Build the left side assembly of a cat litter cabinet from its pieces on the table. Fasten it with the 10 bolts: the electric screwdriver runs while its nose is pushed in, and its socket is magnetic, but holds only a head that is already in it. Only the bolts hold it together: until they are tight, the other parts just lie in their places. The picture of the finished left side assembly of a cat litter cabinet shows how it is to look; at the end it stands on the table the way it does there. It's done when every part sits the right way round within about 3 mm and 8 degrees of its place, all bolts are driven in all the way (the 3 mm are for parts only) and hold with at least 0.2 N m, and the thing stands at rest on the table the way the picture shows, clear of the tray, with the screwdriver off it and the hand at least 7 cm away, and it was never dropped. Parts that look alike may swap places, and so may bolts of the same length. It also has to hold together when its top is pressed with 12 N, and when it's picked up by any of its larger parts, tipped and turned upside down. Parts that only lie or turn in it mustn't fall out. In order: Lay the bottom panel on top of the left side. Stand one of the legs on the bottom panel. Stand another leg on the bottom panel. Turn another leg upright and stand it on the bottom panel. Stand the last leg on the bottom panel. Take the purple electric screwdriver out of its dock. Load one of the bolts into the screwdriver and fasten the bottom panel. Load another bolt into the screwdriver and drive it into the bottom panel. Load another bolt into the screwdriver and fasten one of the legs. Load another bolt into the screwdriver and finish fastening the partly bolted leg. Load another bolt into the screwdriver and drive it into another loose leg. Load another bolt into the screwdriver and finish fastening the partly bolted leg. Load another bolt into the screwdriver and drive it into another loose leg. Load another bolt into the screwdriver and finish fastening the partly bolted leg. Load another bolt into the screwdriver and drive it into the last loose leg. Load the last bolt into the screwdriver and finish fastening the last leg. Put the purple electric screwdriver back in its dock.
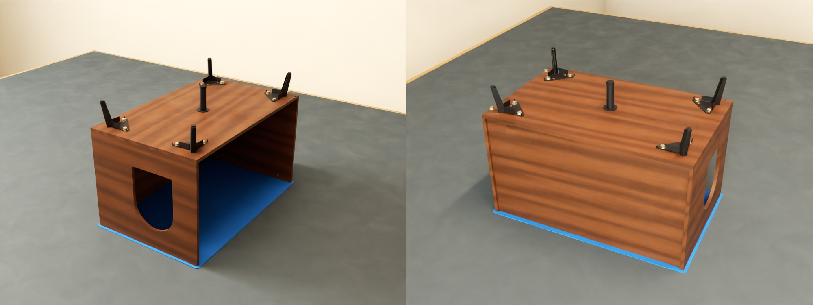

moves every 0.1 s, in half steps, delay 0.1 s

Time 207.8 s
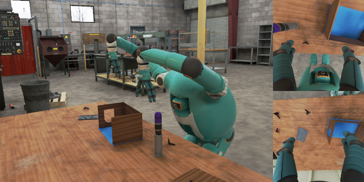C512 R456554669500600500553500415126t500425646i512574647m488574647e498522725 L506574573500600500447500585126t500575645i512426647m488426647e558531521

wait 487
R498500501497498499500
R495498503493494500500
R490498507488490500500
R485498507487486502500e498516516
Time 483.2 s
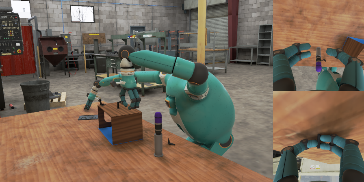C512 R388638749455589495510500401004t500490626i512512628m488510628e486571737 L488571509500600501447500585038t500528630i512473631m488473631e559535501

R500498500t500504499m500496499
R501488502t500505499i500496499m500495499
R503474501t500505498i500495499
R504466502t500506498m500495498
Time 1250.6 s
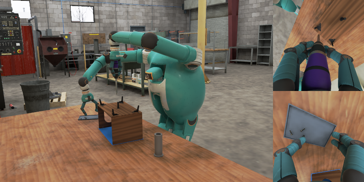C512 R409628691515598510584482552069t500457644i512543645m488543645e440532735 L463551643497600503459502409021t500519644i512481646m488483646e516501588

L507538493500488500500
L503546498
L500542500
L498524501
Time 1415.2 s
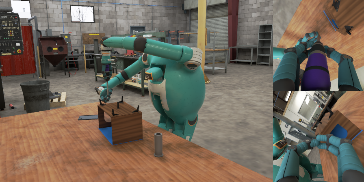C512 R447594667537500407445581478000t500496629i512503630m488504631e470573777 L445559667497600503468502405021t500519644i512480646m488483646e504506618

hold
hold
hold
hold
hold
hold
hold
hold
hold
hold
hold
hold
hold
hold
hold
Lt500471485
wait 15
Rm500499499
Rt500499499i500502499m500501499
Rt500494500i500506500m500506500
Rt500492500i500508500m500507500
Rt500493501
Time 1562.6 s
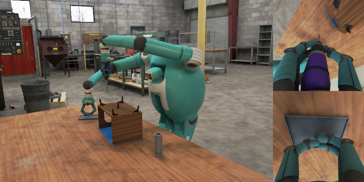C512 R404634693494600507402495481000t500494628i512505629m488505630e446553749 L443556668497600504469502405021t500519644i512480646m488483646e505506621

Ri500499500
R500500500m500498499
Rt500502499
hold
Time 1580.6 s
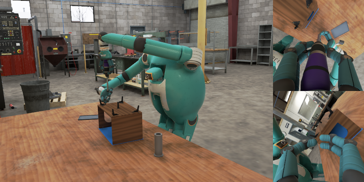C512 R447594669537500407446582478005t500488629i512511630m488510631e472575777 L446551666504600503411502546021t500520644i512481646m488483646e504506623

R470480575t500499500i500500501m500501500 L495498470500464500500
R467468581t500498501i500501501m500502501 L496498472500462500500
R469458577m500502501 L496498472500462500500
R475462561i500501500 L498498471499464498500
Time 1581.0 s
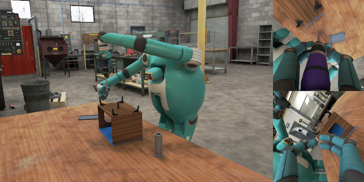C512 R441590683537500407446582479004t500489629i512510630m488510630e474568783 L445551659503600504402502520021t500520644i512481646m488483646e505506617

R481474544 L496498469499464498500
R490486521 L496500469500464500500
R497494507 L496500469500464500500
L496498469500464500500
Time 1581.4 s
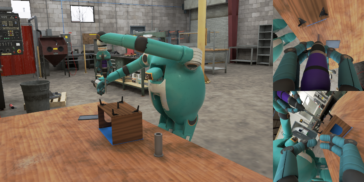C512 R436584693537500407446582479006t500488629i512511631m488511630e474563787 L444551653502600505400503493021t500520644i512481646m488483646e505506612

R500500500 L498496471500464500500
L496496469500464500500
L496498469500464500500
L496498469500462500500
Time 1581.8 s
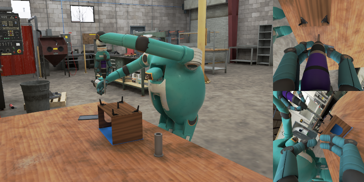C512 R436584693537500407446582478006t500488629i512511631m488511630e474563787 L443551646501600505406503467021t500520644i512481646m488483646e507505607

L499498469500464500500
L496496469500464500500
L495498470500464500500
L496498469500462500500
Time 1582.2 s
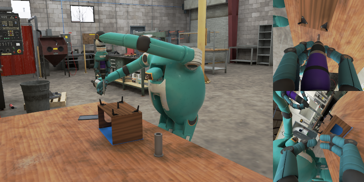C512 R436584693537500407446582478006t500488629i512511631m488511630e474563787 L442551640500600505418503443021t500520644i512481646m488483646e508505602

L498500471500464500500
L496500469500464500500
L495500470500464500500
L496498472500464500500
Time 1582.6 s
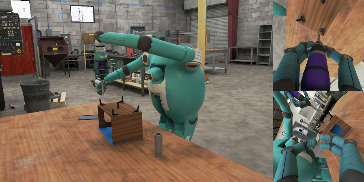C512 R436584693537500407446582478006t500488629i512511631m488511630e474563787 L441551633498600505437503422021t500520644i512481646m488483646e509505599

L496496472500464500500
L497500473499466498500
L497506478499470498500
L497522485500482500500
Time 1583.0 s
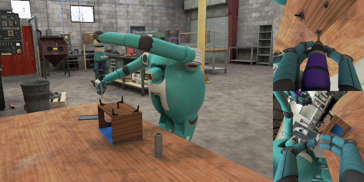C512 R436584693537500407446582478006t500488629i512511631m488511630e474563787 L440551627497600504460503408021t500520644i512481646m488483646e510505596

L500536493500492500500
L501542497
L501538497
L500522500
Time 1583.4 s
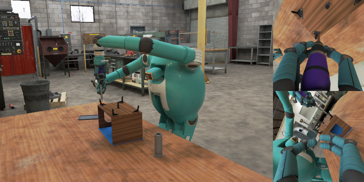C512 R436584693537500407446582478006t500488629i512511631m488511630e474563787 L440558625497600504468503405021t500520644i512481646m488483646e510508594

hold
hold
L500498500
hold
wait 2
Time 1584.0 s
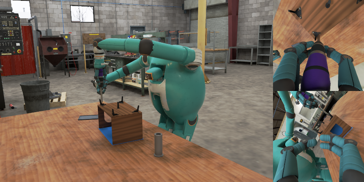C512 R436584693537500407446582478006t500488629i512511631m488511630e474563787 L440562624497600504468503405021t500520644i512481646m488483646e510509593

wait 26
L503500498
L505504497
L504508495
L503508498
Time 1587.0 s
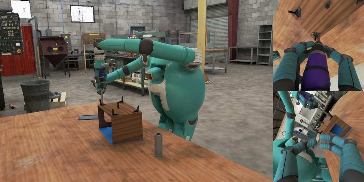C512 R436584693537500407446582478006t500488629i512511631m488511630e474563787 L441562624497600504468503405021t500520644i512481646m488483646e511510592

L502504499
L502502499
L502502499
hold
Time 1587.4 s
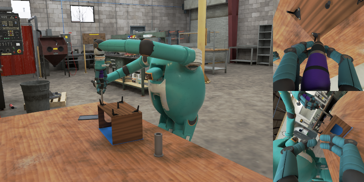C512 R436584693537500407446582478006t500488629i512511631m488511630e474563787 L441564624497600504468503405021t500520644i512481646m488483646e511510591

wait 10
L498498501
hold
hold
L500498500
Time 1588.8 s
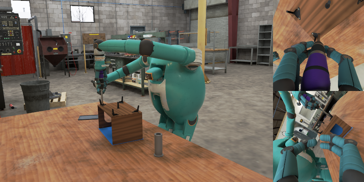C512 R436584693537500407446582478006t500488629i512511631m488511630e474563787 L441564624497600504468503405021t500520644i512481646m488483646e511511591

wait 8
L500500500
hold
L500502500
L500502500
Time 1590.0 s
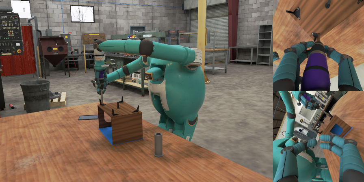C512 R436584693537500407446582478006t500488629i512511631m488511630e474563787 L441564624497600504468503405021t500520644i512481646m488483646e511511591

L500504500
L501504502
hold
hold
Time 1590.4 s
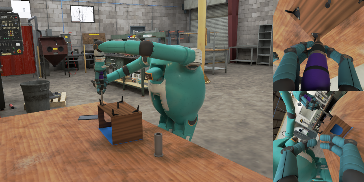C512 R436584693537500407446582478006t500488629i512511631m488511630e474563787 L441566624497600504468503405021t500520644i512481646m488483646e511511591

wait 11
L499500498
hold
L500502500
L502502499
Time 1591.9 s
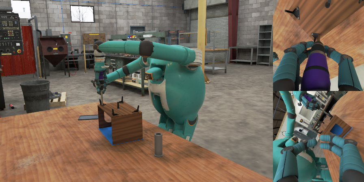C512 R436584693537500407446582478006t500488629i512511631m488511630e474563787 L441566624497600504468503405021t500519644i512481646m488483646e510511591

L500502500501518502500
L498502501500538500500
L498502501500516500500
L500502500500476500500
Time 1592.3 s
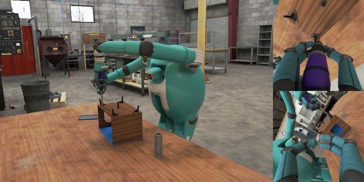C512 R437584693537500407446582478006t500488629i512511631m488511630e474563787 L441566624498600505454503411021t500519644i512481646m488483646e510512591

L502502499500450500500
L503502501500446500500
L501502502500480500500
L498502501500524500500
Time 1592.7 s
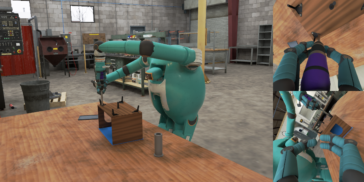C512 R436584693537500407446582478006t500488629i512511631m488511630e474563787 L441566624497600504483503401021t500520644i512481646m488483646e511511591

L497502499500548500500
L499502498500552500500
L500502500500520500500
L500502500500478500500
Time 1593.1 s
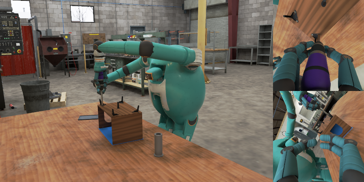C512 R436584693537500407446582478006t500488629i512511631m488511630e474563787 L441566624498600505454503411021t500519644i512480646m488483646e510512591

L500502500500468500500
hold
hold
hold
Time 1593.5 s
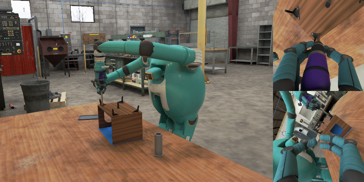C512 R436584693537500407446582478006t500488629i512511631m488511630e474563787 L441566624497600504468503405021t500519644i512481646m488483646e510512591

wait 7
L501500502498500501500
L501498502
hold
hold
L500500500
hold
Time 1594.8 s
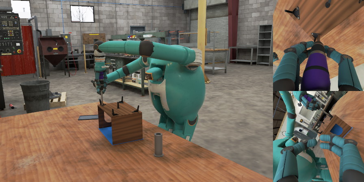C512 R436584693537500407446582478006t500488629i512511631m488511630e474563787 L441566624497600504468503405021t500519644i512481646m488483646e511511591

L499502498
L499502498500508500500
L500502500500530500500
L500502500500530500500
L500502500500496500500
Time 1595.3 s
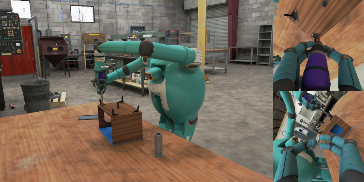C512 R436584693537500407446582478006t500488629i512511631m488511630e474563787 L441566624498600504456503410021t500519644i512480646m488483646e511512591

L500502500500460500500
L500502500500446500500
L499502498500460500500
L499502498500502500500
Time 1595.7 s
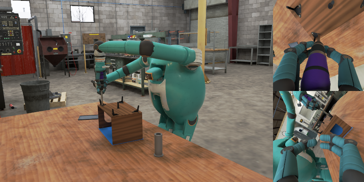C512 R436584693537500407446582478006t500488629i512511631m488511630e474563787 L441566624497600504480503402021t500519644i512481646m488483646e511511591

L500502500500538500500
L501502502498554501500
L501502502498540501500
L500502500500498500500
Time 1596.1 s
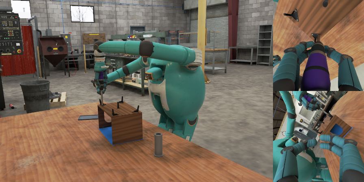C512 R436584693537500407446582478006t500488629i512511631m488511630e474563787 L441566624497600504457502410021t500519644i512480646m488483646e511512591

L499502498500470500500
L499502498500476500500
hold
hold
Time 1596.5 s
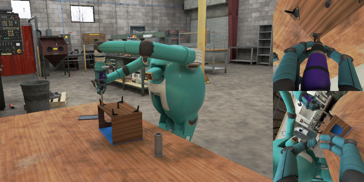C512 R437584693537500407446582478006t500488629i512511631m488511630e474563787 L441566624497600504468503405021t500519644i512480646m488483646e511511591

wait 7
L500500500
L500496500
hold
hold
hold
L500500500
hold
L499502498
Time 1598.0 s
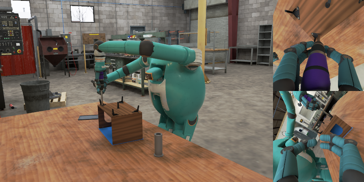C512 R436584693537500407446582478006t500488629i512511631m488511630e474563787 L441566624497600504468503405021t500519644i512481646m488483646e511511591

L500502500499516498500
L498502501499538498500
L498502501500518500500
L500502500500478500500
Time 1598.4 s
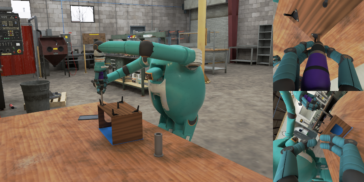C512 R436584693537500407446582478006t500488629i512511631m488511630e474563787 L441566624498600504456503410021t500519644i512480646m488483646e510512592

L501500497500452500500
L502500496500446500500
L502500499498476501500
L499500503498520501500
